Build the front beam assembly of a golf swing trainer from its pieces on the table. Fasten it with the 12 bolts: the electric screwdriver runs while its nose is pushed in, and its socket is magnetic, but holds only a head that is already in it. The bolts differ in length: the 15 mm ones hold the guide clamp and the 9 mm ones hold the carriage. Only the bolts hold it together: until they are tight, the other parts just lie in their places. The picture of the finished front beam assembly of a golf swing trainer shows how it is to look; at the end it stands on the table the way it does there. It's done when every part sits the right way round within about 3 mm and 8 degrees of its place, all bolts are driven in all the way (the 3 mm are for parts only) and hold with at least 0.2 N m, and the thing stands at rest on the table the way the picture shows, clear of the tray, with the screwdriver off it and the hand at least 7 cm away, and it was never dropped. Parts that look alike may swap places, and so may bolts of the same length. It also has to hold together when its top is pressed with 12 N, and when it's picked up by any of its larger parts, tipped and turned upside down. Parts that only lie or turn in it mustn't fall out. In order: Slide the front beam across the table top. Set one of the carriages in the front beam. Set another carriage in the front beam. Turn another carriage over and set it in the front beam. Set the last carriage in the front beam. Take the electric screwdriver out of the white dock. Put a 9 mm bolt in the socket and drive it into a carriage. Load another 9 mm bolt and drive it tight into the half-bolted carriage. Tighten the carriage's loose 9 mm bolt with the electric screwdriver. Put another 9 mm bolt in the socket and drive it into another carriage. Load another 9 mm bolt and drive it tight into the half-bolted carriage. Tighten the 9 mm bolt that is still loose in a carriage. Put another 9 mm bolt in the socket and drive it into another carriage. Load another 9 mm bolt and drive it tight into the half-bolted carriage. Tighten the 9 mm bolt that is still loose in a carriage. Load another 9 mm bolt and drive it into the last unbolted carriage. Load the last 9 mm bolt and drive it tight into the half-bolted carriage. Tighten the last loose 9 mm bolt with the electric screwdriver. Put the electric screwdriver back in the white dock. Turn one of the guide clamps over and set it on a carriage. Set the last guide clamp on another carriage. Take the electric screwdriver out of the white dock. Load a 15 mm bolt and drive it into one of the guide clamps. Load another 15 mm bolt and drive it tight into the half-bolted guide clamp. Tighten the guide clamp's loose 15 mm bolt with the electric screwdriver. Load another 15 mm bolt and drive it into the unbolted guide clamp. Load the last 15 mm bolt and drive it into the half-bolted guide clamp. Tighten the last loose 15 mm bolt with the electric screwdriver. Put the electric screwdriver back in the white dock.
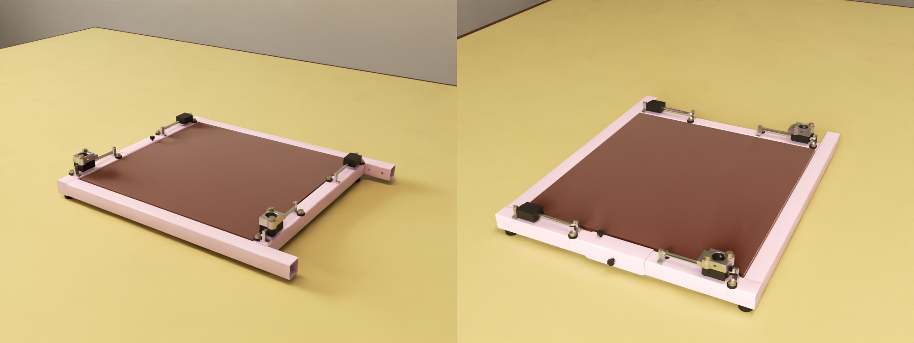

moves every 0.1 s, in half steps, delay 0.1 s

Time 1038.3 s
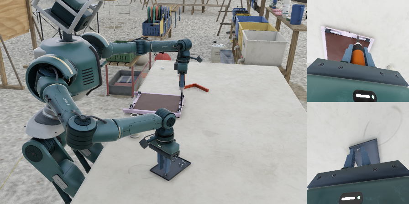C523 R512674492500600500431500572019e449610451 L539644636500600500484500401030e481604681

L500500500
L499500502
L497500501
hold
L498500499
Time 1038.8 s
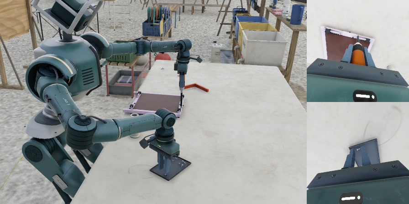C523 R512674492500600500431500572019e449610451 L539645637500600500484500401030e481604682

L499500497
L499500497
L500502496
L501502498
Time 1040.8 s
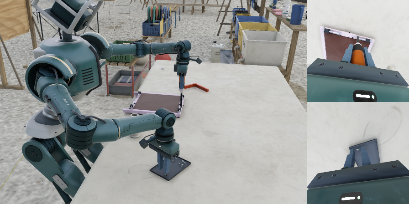C523 R512674492500600500431500572019e449610451 L539646636500600500484500401030e481607681

L500512500
L500514500
hold
hold
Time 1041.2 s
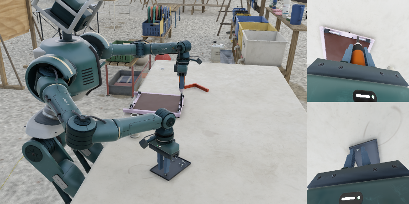C523 R512674492500600500431500572019e449610451 L539647636500600500484500401030e481607681

hold
L500514500
hold
hold
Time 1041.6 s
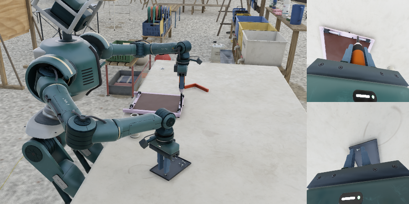C523 R512674492500600500431500572019e449610451 L539647636500600500484500401030e481607681

L498514499
hold
L500514500
L500516500
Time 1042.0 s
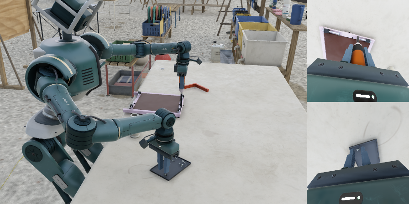C523 R512674492500600500430500572019e449610451 L539647636500600500484500401030e481607681

hold
hold
L500514500
hold
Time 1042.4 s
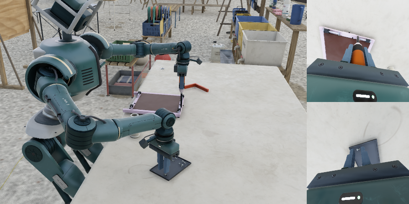C523 R512674492500600500431500572019e449610451 L539647636500600500484500401030e481607681

hold
hold
hold
hold
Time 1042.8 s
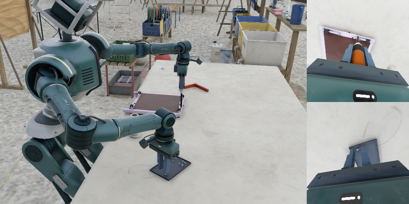C523 R512674492500600500431500572019e449610451 L539647636500600500484500401030e481607681

Le498520499
hold
hold
hold
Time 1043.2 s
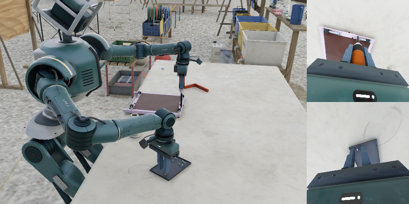C523 R512674492500600500431500572019e449611450 L539647636500600500484500401030e481609680

hold
hold
hold
hold
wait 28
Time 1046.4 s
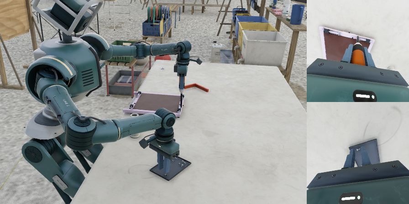C523 R512674492500600500431500572019e449611450 L539647636500600500484500401030e481609680

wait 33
R504504502
R505508503500498500500 L498512499500498500500
R504512505500496500500 L498508499500496500500
R504516505500496500500 L498500499500496500500
R506518506500496500500 L500490500499496502500
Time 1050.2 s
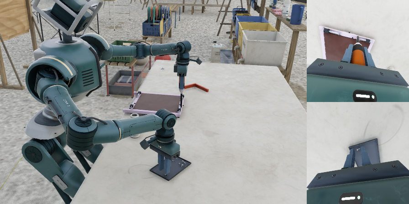C523 R513675492500600500429500571019e450612451 L539647636500600501485501401030e481609680

R506518506 L502482501499496502500
R504516505500498500500 L500474500500496500500
R502514501 L500470500e502482501
R501512498 L500482500
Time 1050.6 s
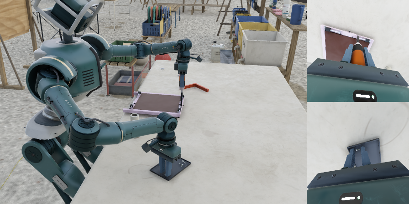C523 R514679493500600500428500569019e451613452 L539643636500600500488500401030e482607680

R501510498 L500490500e501484503
hold
hold
R499502502
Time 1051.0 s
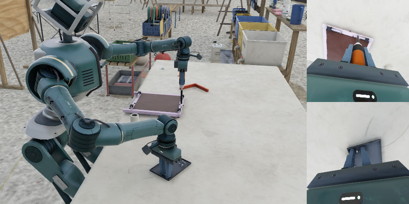C523 R514681493500600500428500569019e451614453 L539641636500600500488500401030e482605681

R499502502500500500481
hold
hold
hold
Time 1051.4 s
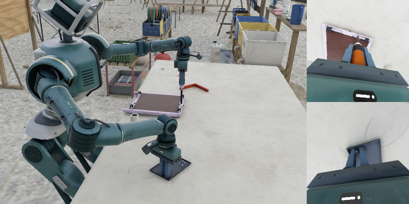C523 R514681493500600500428500569011e451614453 L539641636500600500488500401030e482605681

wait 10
R501500498
R501496498
R502492501
R503490504
R504492505
R503496506 L500498500
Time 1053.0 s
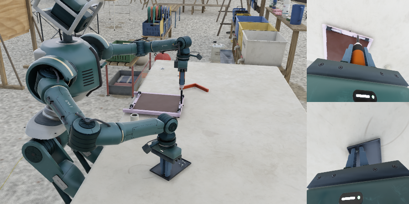C523 R514679493500600500428500569011e452613453 L539641636500600500488500401030e482605681

R502502505
R501508503
R502510501
R500508500
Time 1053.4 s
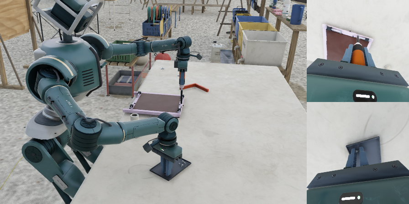C523 R515680494500600500428500569011e452614453 L539641636500600500488500401030e482605681

R500504500
hold
hold
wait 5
R500500500500500500514
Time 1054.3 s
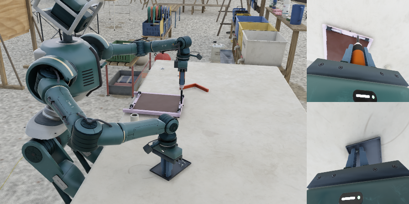C523 R515681494500600500428500569011e452614454 L539641636500600500488500401030e482605681

R500500500500500500506
hold
hold
hold
R500494500500502500500
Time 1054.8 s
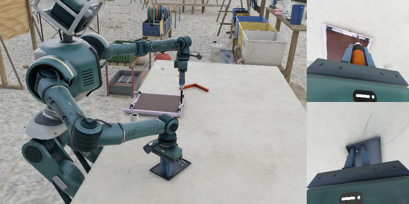C523 R515681494500600500428500569017e453614454 L539641636500600500488500401030e482605681

R499490502500506500500
R497484501500518500500
R496484503500534500500
R497486505500552500500
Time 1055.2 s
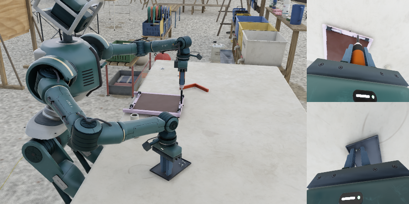C523 R515678495500600500438500579017e452613453 L539641636500600500488500401030e482605681

R497490505500566500492
R495494504500572500500
R496494503500574500500
R495494504500576500500
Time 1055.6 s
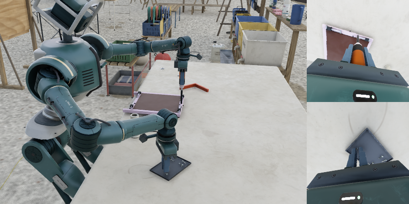C523 R514676496500600500485500599009e452614453 L539641636500600500488500401030e482605681

R495494504500578500500e498498499
R494494503500578500500
R494494503500574500500
R494496503500568500500
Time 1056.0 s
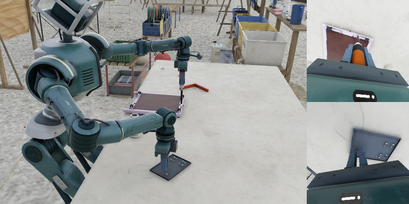C523 R513675496500600501540499591009e451614453 L539641636500600500488500401030e481605681

R496496503500560500500
R497496501500542500500
R499498502500526500500
hold
